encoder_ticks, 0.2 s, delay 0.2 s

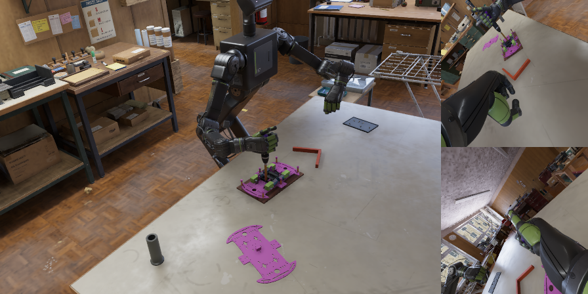R joints 1 37 35 83 121 -71 11, 442 -425 991, 25 97 6, 96 -26 9, 0, tips 66 95 80, 22 48 78, 5 44 76, -11 42 75, -29 45 75. L joints 54 19 -47 90 76 -84 -37, 471 9 892, 0 0 -100, 0 100 0, 5, tips 18 -33 107, 18 -61 108, 6 -44 74, -10 -40 66, -21 -39 59. Torso joints 390. Base. Camera 1186 -1561 1759, -58 63 -52, 77 64 -9
2056,2464,2451,2991,3420,1238,2177,0,66,95,80,22,48,78,5,44,76,-11,42,75,-29,45,75,2662,2268,1511,3069,2912,1087,1628,5,18,-33,107,18,-61,108,6,-44,74,-10,-40,66,-21,-39,59,390,0,0,2048

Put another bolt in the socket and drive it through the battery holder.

2057,2462,2449,2984,3419,1235,2173,0,64,95,80,22,48,74,5,44,72,-11,42,71,-29,45,74,2663,2266,1510,3067,2912,1087,1628,4,18,-33,107,19,-61,108,6,-44,73,-10,-40,66,-21,-39,59,390,0,0,2048
